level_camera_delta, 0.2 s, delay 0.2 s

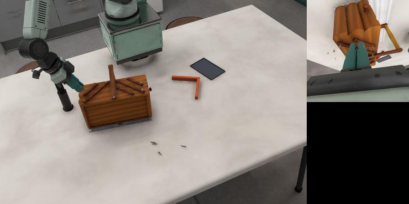R -340 721 828, 42 90 14, -17 -7 98, 6. Camera 920, -5 70 71, 100 8 0

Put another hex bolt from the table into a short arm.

R500506500501500499494
